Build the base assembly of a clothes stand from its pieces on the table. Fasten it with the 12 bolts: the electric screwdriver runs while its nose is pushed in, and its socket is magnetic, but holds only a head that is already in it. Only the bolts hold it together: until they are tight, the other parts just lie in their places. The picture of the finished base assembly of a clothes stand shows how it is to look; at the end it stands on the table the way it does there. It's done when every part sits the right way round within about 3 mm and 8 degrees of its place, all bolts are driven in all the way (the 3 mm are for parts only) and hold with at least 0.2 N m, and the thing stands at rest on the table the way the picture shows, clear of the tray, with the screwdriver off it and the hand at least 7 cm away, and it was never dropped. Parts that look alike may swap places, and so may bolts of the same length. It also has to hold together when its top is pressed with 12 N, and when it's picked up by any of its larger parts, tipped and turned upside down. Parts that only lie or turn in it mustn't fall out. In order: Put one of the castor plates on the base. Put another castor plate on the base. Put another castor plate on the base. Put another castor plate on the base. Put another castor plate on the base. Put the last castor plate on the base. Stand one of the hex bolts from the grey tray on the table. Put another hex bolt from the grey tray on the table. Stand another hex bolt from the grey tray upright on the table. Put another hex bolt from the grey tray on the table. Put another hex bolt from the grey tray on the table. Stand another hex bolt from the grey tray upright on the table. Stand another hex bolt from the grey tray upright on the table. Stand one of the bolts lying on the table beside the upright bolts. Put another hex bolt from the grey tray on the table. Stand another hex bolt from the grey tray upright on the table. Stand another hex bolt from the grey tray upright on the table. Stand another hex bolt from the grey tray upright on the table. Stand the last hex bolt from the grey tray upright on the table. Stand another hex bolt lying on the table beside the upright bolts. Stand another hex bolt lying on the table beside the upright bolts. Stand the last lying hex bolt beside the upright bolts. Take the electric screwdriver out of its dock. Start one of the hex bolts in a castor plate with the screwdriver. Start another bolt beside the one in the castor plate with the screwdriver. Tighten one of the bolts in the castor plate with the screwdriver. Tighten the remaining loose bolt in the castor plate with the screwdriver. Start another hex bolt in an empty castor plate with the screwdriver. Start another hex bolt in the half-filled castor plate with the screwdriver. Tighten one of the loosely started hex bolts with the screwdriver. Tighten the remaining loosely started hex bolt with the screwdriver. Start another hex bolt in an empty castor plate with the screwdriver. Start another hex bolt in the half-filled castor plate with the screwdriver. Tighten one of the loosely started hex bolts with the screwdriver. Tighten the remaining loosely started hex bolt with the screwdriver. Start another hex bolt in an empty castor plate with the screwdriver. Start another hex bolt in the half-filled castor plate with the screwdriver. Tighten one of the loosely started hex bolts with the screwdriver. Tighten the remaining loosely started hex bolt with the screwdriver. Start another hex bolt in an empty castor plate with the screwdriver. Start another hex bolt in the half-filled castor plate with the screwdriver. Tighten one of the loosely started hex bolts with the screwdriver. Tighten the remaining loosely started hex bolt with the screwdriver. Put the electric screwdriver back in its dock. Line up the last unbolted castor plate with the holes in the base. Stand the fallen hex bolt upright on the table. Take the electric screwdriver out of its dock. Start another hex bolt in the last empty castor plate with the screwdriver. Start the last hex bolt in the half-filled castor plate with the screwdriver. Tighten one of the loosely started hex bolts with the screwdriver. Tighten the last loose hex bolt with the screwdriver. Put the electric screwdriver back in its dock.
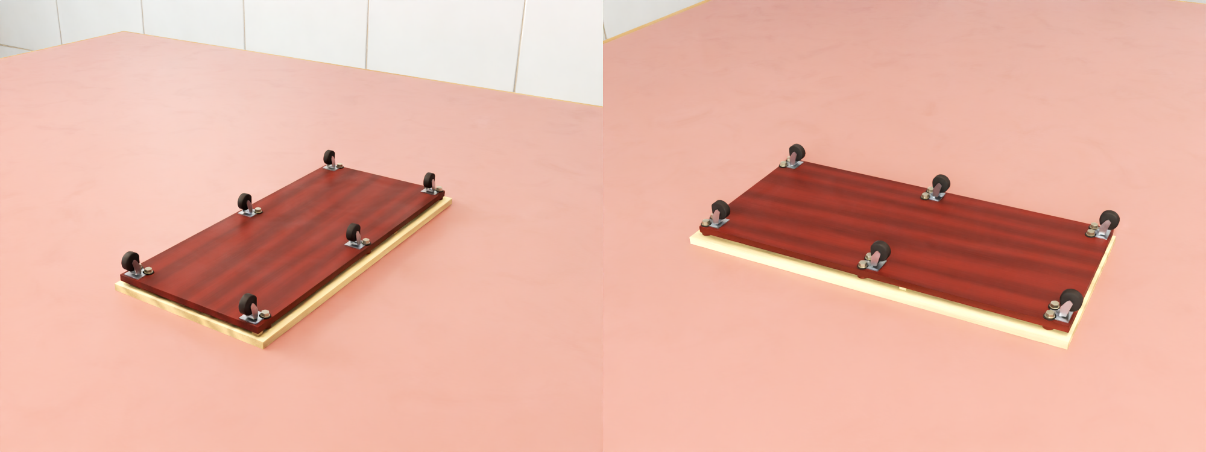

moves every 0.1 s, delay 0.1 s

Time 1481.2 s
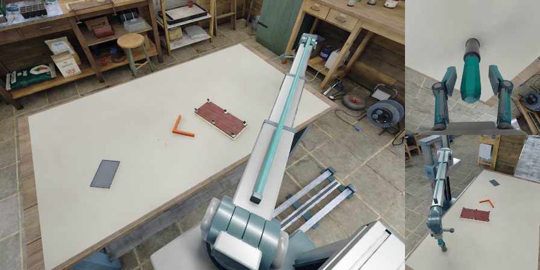C552 R634685499500600498538502593056e623626477

R500521500
R500515500
R500509500
hold
hold
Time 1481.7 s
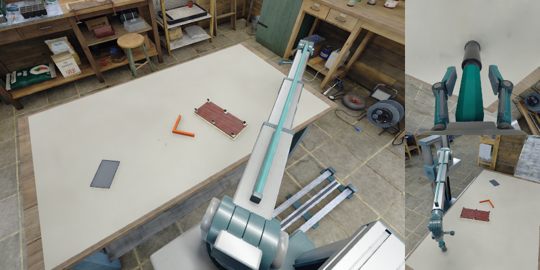C552 R634692499500600499538501593056e623634477

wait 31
R500500499
R499500498
hold
hold
R500500500
R500500500500499500460
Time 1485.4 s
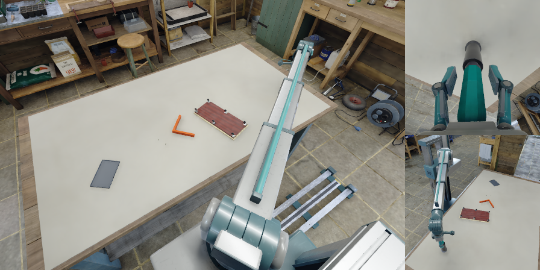C552 R634692499500600499538501593056e623634477

R500500500500499500460
R500500500500500500460
R500500500500500500460
R500500500500500500472
hold
